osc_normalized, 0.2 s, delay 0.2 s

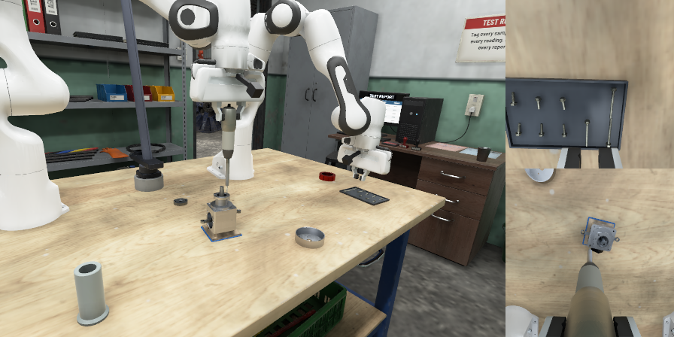R 409 45 305, 0 0 -100, 0 -100 0, 38. L 483 603 68, -1 -8 -100, -99 10 0, 14. Camera 1004 -402 389, -71 64 -28, 66 75 5

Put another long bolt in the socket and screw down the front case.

[0.000, 0.000, 0.000, 0.000, 0.000, 0.000, 1.00, 0.005, 0.014, -0.031, 0.010, 0.001, 0.005, 0.65]
